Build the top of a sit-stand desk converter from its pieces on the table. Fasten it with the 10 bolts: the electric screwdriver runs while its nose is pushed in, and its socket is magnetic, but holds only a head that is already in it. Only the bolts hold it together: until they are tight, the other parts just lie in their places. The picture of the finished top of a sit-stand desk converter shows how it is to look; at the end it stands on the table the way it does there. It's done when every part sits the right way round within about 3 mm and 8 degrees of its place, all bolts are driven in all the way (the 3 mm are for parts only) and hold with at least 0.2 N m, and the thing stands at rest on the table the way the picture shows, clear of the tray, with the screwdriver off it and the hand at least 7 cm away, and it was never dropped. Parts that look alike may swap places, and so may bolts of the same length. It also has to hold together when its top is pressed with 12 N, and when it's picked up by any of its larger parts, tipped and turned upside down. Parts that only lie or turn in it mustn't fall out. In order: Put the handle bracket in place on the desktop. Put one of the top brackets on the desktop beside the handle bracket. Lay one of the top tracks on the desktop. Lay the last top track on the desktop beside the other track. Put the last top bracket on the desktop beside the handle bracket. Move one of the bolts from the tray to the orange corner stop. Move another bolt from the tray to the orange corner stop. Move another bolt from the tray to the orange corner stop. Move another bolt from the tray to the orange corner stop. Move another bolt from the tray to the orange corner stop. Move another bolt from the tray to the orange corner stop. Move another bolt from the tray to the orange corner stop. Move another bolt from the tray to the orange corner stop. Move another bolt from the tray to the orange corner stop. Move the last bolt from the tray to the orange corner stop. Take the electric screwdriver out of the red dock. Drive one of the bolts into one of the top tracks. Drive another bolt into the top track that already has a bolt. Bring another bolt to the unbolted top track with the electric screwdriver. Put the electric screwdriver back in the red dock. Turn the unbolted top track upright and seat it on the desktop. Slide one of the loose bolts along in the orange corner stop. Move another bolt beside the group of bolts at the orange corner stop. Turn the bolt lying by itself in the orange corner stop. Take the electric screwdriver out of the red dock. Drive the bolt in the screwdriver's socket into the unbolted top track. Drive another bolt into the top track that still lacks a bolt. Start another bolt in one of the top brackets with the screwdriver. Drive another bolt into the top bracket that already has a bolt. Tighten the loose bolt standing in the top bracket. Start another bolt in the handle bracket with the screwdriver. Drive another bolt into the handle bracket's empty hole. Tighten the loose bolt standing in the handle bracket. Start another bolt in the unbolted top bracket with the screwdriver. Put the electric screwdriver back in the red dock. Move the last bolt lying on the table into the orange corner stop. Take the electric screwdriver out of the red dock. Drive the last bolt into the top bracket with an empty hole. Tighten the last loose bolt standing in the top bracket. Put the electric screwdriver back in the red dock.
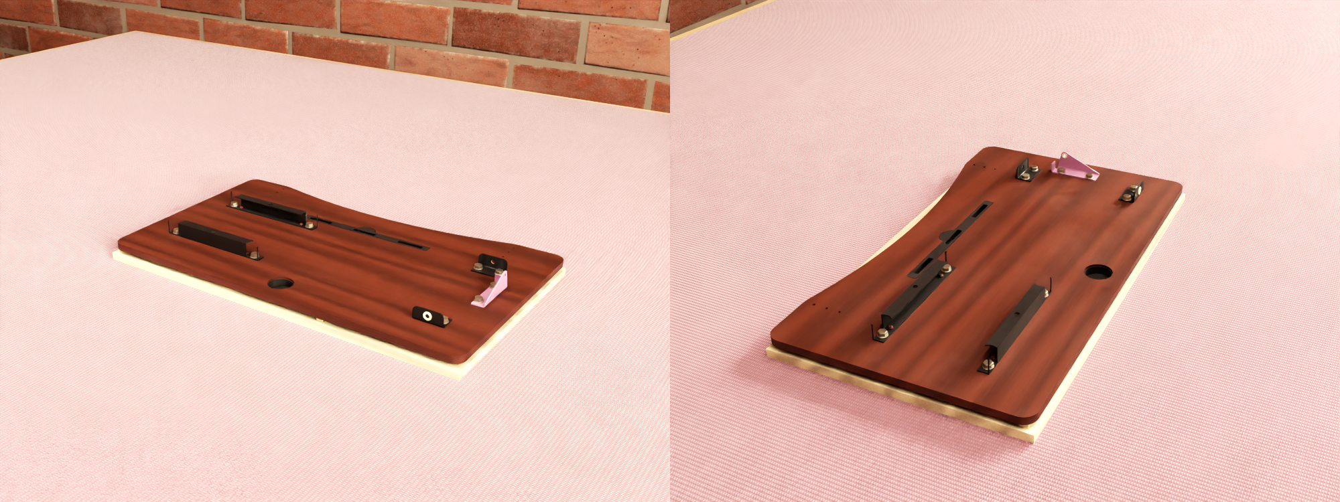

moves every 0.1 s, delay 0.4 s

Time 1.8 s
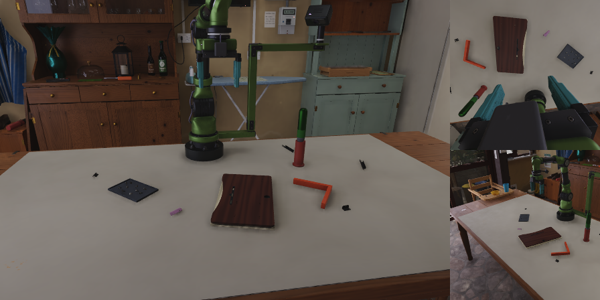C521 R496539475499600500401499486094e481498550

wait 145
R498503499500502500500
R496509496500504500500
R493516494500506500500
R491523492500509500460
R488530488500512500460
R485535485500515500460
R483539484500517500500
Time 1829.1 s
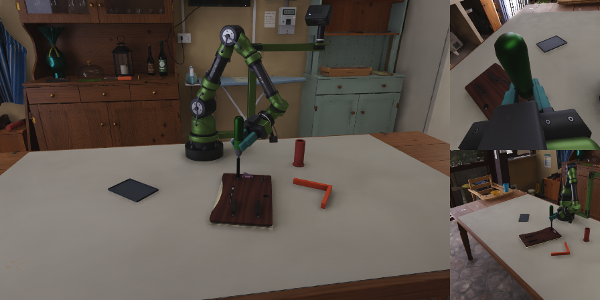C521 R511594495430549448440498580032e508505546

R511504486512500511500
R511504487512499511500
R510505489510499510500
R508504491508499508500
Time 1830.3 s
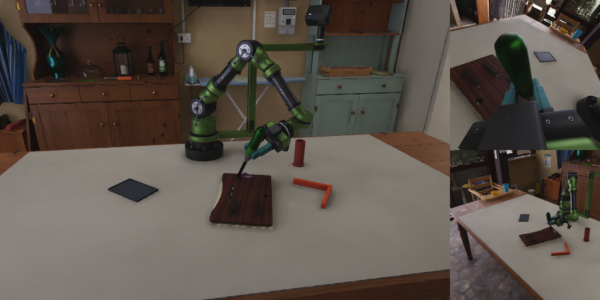C521 R520595484416541465448454572032e523517536

Re504500507
hold
hold
hold
hold
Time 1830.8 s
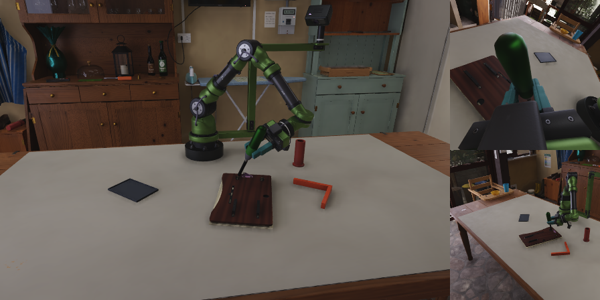C521 R520594484416541465448454572032e523517536

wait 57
R499498501498500499500
R498496502497500498500
R496495504495499496500
R493494506493500494500
R491492507491500492500
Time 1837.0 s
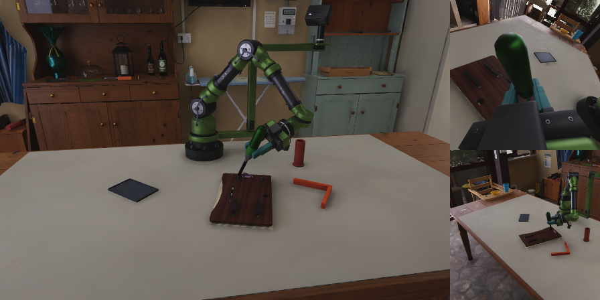C521 R520594484416541465448454572032e524517537

R489491508489500490500
R488492509488500489500
R488494509488501490500
R489495508490501491500
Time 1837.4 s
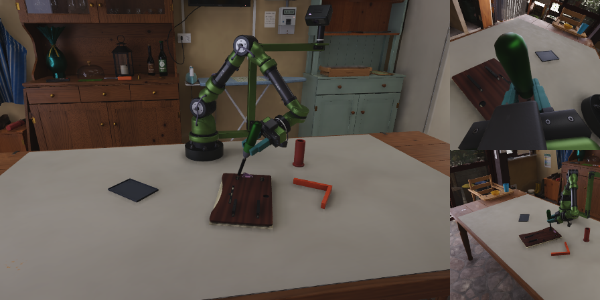C521 R518592486419544460444465575032e520513540

R491496506492500493500
R494497505494500495500
R497498503496500497500
hold
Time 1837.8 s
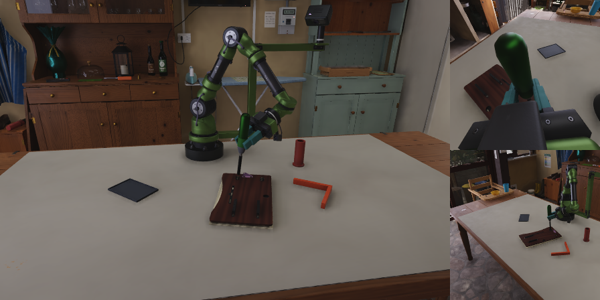C521 R512589490426548452441488580032e510506545

hold
R500499500500500500500
hold
hold
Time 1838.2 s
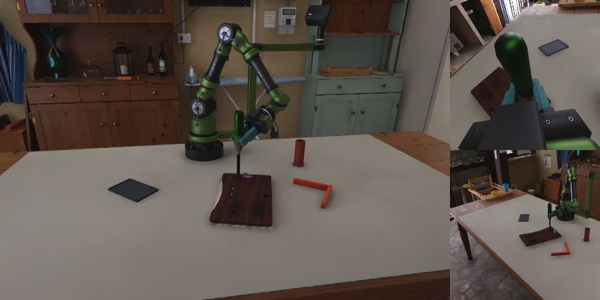C521 R510588491430549448440499580032e505503549

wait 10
R500503500
R499507500
R499508500
R499507500
R499505500
R499504500
